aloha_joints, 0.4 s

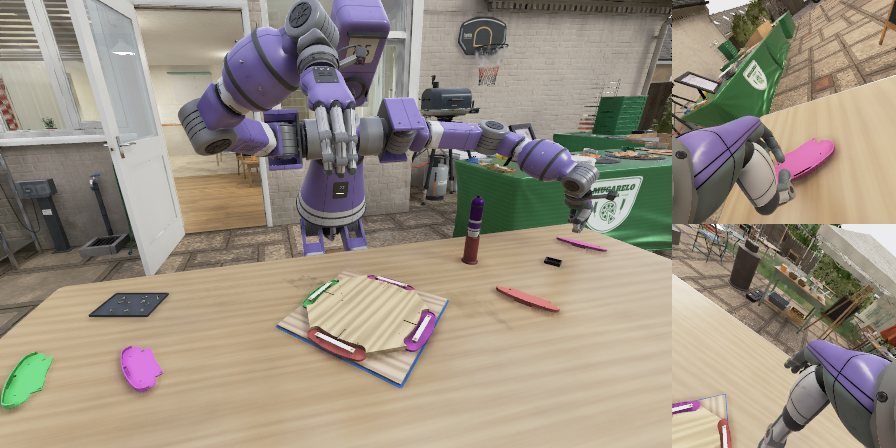R joints 131 34 -65 93 -111 99 -128, 584 -125 386, 0 0 -100, 100 0 0, 96, tips 15 -12 123, 21 106 124, 4 106 125, -13 107 122. L joints 77 88 -70 64 62 -74 106, 305 741 49, 1 -3 -100, 49 -87 3, 3, tips 18 -34 106, 18 -61 108, 6 -43 74, -10 -40 66. Torso joints 368. Base. Camera 1051 -229 464, -91 19 -36, 21 98 -3
[1.341, 1.531, -1.218, 1.116, 1.088, -1.299, 1.844, 0.04, 0.018, -0.034, 0.106, 0.018, -0.061, 0.108, 0.006, -0.043, 0.074, -0.010, -0.040, 0.066, 2.295, 0.600, -1.138, 1.616, -1.944, 1.736, -2.242, 1.00, 0.015, -0.012, 0.123, 0.021, 0.106, 0.124, 0.004, 0.106, 0.125, -0.013, 0.107, 0.122, 0.368, 0.000, 0.000, 0.000]

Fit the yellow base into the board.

[1.355, 1.401, -1.228, 0.926, 1.056, -1.252, 1.795, 0.04, 0.018, -0.034, 0.106, 0.018, -0.061, 0.108, 0.006, -0.043, 0.074, -0.010, -0.040, 0.066, 2.293, 0.602, -1.138, 1.618, -1.945, 1.735, -2.241, 1.00, 0.015, -0.012, 0.123, 0.021, 0.106, 0.124, 0.004, 0.106, 0.125, -0.013, 0.107, 0.122, 0.368, 0.000, 0.000, 0.000]
